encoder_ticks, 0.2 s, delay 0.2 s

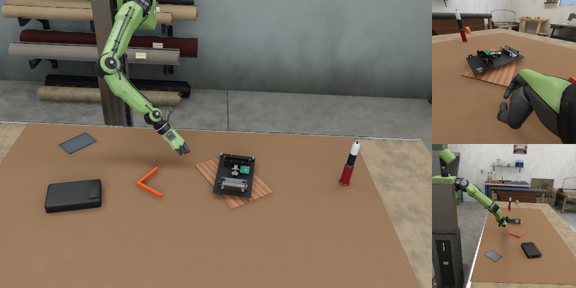R joints -36 54 79 -8 116, 315 -535 803, 42 31 -86, 53 -85 -5, 3, tips 18 34 106, 18 60 108, 6 43 74, -10 40 66. Torso joints 801. Base. Camera 398 -2012 1953, 3 80 -60, 100 0 4
1635,2668,2948,1959,3370,3,18,34,106,18,60,108,6,43,74,-10,40,66,801,0,0,2048

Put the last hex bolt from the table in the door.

1540,2722,2773,2281,3275,3,18,33,106,19,60,108,6,43,74,-10,40,65,804,0,0,2048
